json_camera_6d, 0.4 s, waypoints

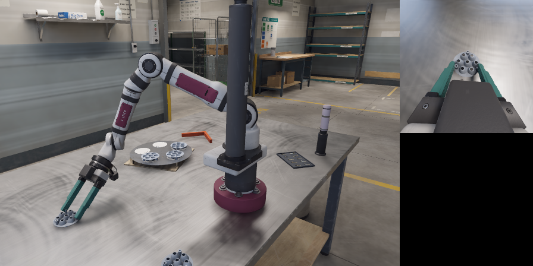R -374 229 827, -41 83 -38, -84 -17 52, 56. Camera 510, -1 -94 -33
{"arm": {"position": [-0.374, 0.229, 0.827], "rotation": [-0.365, -0.530, -0.765, -0.838, -0.172, 0.519], "gripper": 0.056}}

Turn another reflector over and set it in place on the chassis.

{"arm": {"position": [-0.371, 0.191, 0.825], "rotation": [-0.622, -0.580, -0.525, -0.636, -0.017, 0.772], "gripper": 0.052}}
